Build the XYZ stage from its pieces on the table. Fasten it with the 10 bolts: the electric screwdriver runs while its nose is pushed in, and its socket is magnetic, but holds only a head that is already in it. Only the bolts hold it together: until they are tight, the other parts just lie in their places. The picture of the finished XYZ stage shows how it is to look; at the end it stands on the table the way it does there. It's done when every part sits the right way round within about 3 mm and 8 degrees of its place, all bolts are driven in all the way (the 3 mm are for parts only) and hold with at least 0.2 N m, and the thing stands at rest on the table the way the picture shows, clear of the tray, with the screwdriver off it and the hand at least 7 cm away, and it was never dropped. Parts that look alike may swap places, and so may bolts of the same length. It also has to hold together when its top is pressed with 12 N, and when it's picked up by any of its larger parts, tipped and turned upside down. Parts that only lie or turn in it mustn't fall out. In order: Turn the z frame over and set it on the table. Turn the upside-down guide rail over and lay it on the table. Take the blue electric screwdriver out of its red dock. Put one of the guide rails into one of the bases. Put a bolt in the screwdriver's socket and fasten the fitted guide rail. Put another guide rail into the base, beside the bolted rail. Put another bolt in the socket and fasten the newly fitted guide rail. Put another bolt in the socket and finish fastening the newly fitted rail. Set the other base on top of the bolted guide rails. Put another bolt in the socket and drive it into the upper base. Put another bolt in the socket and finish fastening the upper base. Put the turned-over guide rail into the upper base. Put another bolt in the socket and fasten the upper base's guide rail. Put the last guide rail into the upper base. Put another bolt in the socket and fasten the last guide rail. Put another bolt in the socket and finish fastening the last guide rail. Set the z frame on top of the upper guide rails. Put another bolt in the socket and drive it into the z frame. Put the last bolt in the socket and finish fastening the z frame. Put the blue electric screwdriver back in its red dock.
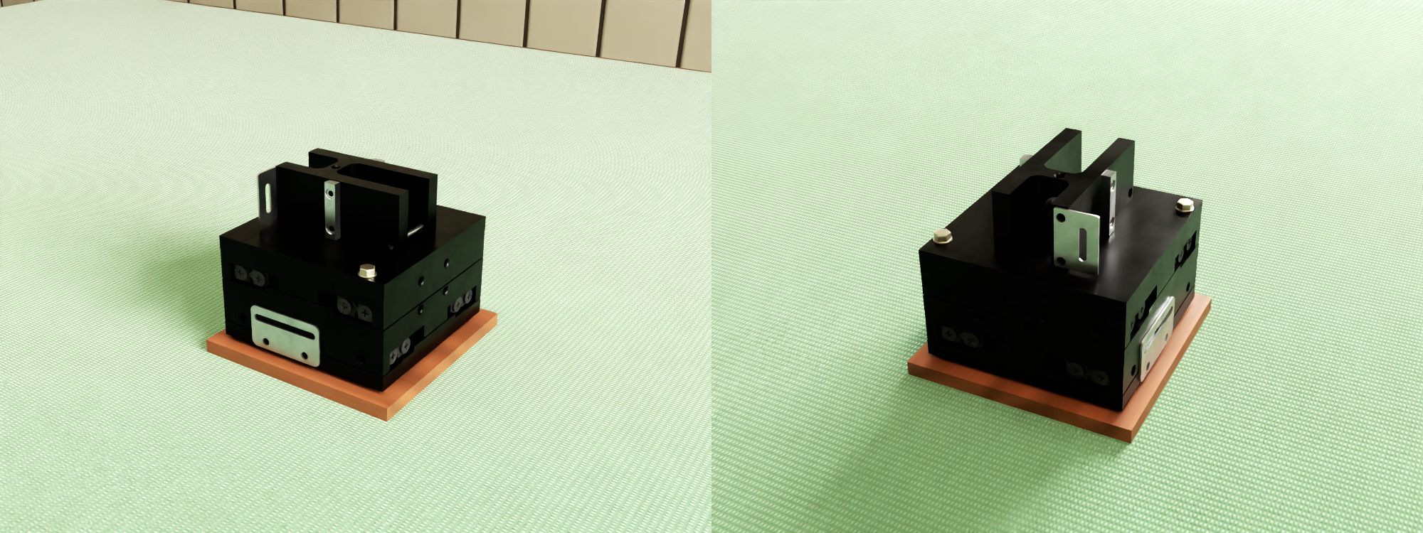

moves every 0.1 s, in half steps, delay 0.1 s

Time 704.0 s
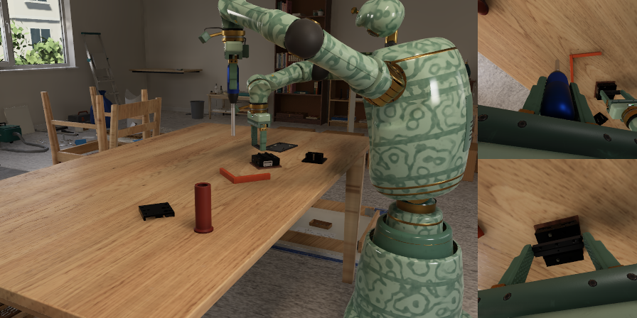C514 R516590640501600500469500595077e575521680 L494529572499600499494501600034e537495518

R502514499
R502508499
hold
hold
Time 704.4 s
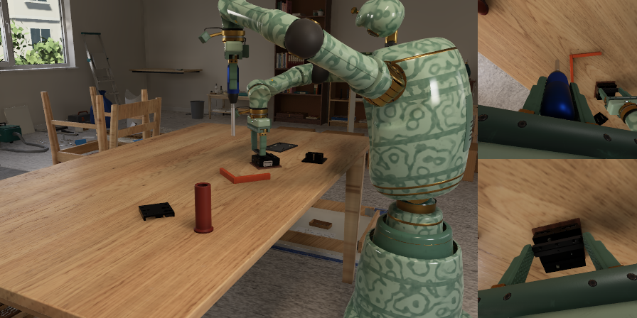C514 R516594640501600500469500595077e575523679 L494529572499600499494501600034e537495518

hold
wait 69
R499500498
hold
R499504498
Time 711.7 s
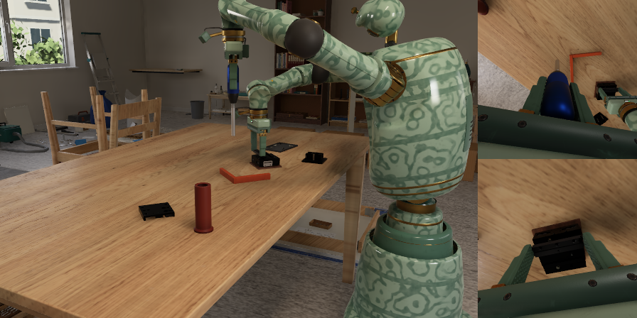C514 R516594640501600500469500595077e575523679 L494529572499600499494501600034e537495518

R500506500
R503506501
R503504501
R504504501
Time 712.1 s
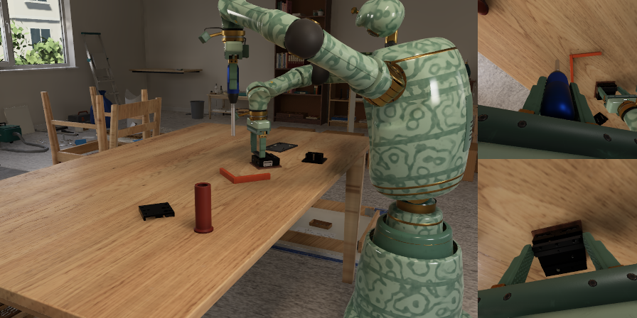C514 R516596640501600500469500595077e574524679 L494529572499600499494501600034e537495518

R504504501
R503504501
R503504501
R502504499
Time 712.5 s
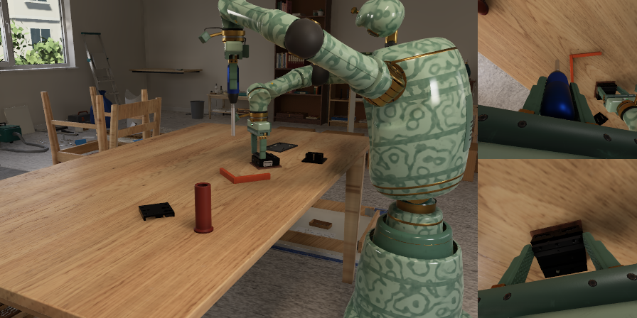C514 R516597640501600500469500595077e575525679 L494529572499600499494501600034e537495518

R504504499
R504506501
R504508501
R502498499
hold
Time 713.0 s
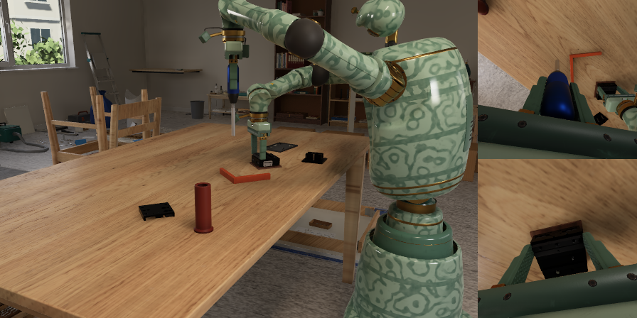C514 R516597640500600500469500595077e575525679 L494529572499600499494501600034e537495518

hold
hold
hold
hold
R502498499500500500518
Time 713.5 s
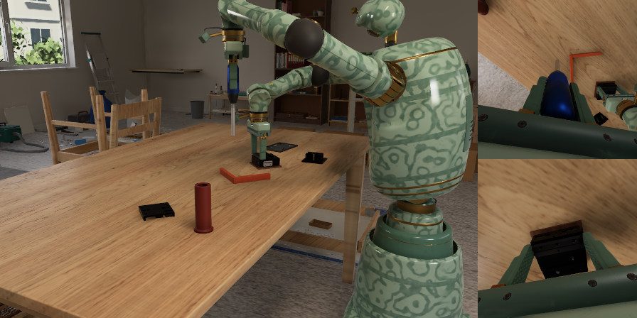C514 R516597640501600500469500595077e575525679 L494529572499600499494501600034e537495518

hold
hold
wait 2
R503496501
R503490501
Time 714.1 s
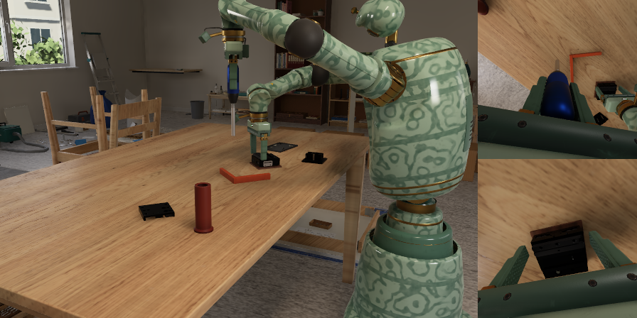C514 R516597640501600500469500595095e574525679 L494529572499600499494501600034e537495518

R502474499
R502460499
R503448501
R503442501
